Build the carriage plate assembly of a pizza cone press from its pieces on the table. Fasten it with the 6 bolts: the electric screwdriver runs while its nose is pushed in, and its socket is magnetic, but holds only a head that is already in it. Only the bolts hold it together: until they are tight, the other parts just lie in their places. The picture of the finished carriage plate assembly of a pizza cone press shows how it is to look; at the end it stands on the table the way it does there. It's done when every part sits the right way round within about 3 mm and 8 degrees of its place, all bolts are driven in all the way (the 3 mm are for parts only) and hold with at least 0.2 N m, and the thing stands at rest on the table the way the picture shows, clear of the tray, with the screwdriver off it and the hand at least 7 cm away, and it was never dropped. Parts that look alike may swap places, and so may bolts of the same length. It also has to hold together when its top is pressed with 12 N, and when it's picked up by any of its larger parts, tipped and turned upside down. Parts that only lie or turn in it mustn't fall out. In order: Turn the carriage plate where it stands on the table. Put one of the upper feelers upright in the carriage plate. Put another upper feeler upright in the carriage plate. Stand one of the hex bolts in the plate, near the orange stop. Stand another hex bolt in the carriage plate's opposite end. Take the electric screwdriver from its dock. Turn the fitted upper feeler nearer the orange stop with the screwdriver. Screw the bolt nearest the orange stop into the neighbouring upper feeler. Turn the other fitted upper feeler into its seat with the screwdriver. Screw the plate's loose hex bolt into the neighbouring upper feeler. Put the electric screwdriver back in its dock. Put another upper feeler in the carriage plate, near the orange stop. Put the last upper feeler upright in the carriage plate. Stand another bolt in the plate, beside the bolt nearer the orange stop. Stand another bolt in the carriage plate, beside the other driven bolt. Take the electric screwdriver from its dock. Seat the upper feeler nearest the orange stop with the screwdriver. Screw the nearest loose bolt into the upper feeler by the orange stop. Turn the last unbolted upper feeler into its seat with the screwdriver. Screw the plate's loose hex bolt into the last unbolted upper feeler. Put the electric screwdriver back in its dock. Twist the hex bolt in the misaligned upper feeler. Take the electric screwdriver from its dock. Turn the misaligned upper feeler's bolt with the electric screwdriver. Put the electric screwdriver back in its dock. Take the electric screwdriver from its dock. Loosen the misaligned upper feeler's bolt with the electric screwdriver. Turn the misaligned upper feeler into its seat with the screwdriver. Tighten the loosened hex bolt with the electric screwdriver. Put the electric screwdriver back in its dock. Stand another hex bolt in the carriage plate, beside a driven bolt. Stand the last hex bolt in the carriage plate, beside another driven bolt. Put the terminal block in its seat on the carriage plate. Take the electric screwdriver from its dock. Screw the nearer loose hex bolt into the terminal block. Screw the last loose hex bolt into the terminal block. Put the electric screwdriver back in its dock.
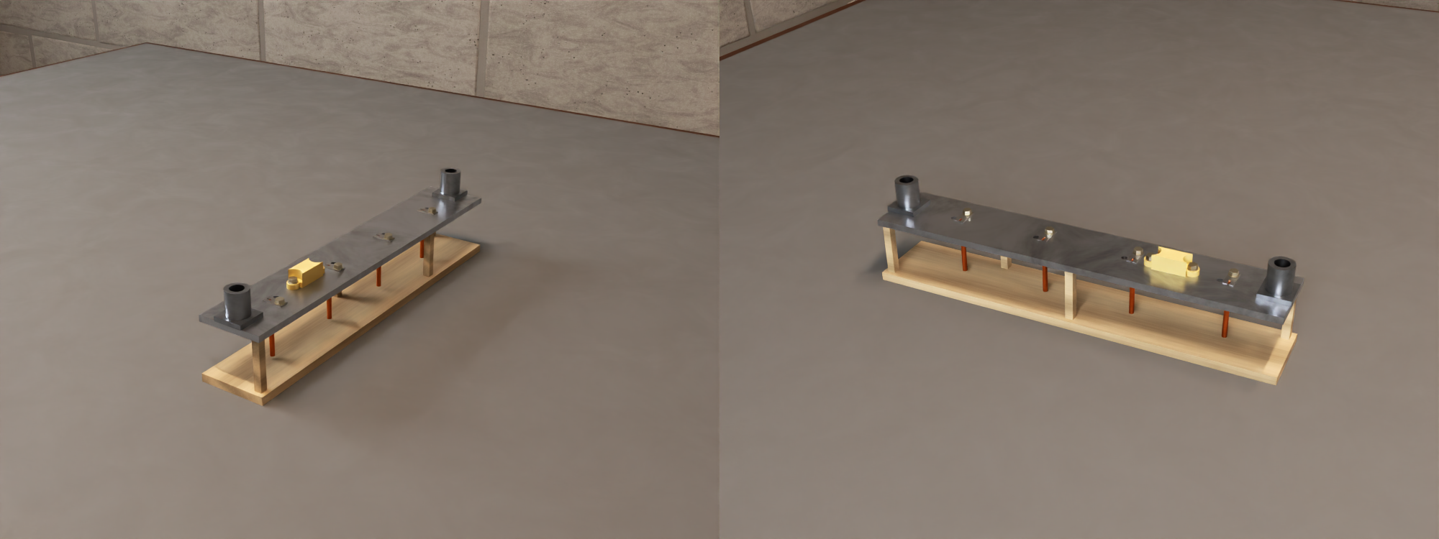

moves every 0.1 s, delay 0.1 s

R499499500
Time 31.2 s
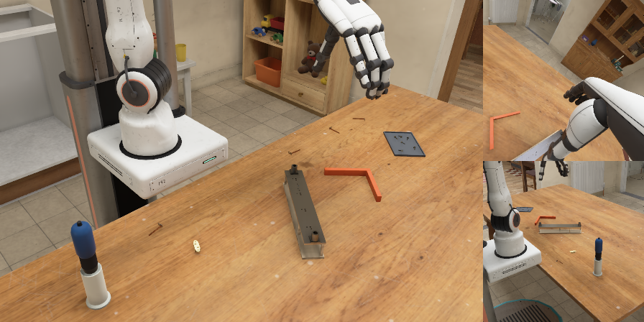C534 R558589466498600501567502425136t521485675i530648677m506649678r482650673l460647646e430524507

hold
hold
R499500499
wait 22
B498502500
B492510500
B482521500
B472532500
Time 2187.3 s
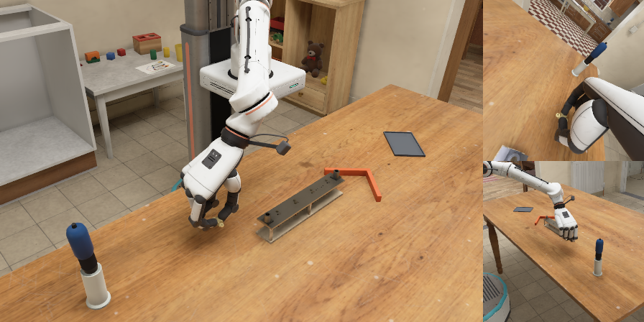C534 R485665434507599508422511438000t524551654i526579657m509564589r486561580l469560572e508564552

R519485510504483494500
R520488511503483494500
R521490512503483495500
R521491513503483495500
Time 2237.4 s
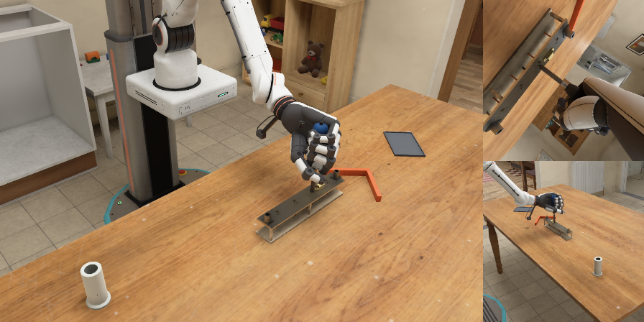C534 R543638444486517403597521490000t549592645i529558591m508555594r487549588l471546585e476539564

R500487500
R500490501l499508481
R499495501
R499498501
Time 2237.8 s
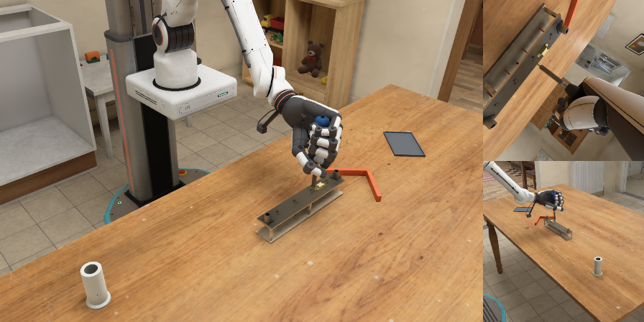C534 R543634444486517402597521490000t549592645i529558591m508555594r487549589l471546585e475537566

Ri500509494
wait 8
Rr498508486
hold
Ri501508494l498507481
hold
hold
hold
hold
hold
hold
hold
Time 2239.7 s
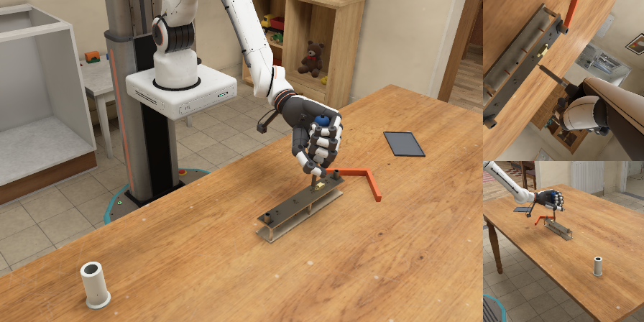C534 R543634444486517402597521490000t549592645i529558590m508555594r487549588l471546585e475537566

hold
Rl499508482
hold
R499496501
R500494502
R505493508
R513494516
R517495518
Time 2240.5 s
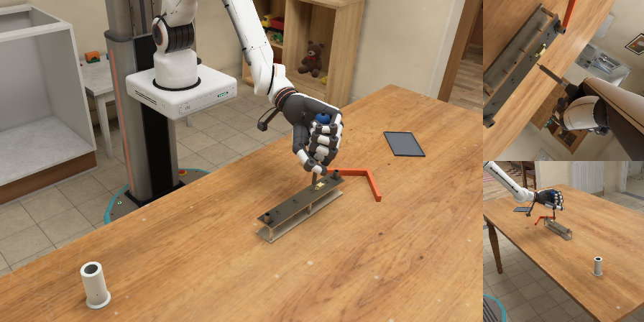C534 R544633446486517402597521490000t549592645i529558590m508555594r487549588l471546585e474536567

R516496517501500501500i500509494
R510499511
R504502505
R501502501
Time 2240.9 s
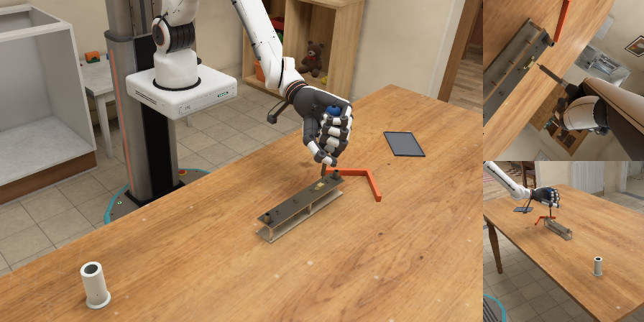C534 R551632452486517402597522490000t549592645i529558591m508555594r487549588l471546585e477535571

hold
R499499501501499499500
hold
hold
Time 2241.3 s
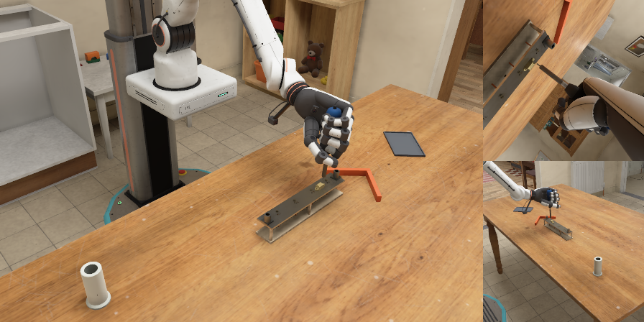C534 R551633452486517402597522490000t549592645i529558591m508555594r487549588l471546585e477536570

hold
hold
hold
hold
hold
Rl498507482
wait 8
Rl499508482
hold
hold
hold
Rr497508487
hold
hold
hold
hold
Rr498508486
hold
hold
hold
hold
hold
Ri501509495
Rr499508486
hold
Rl498507482
hold
hold
hold
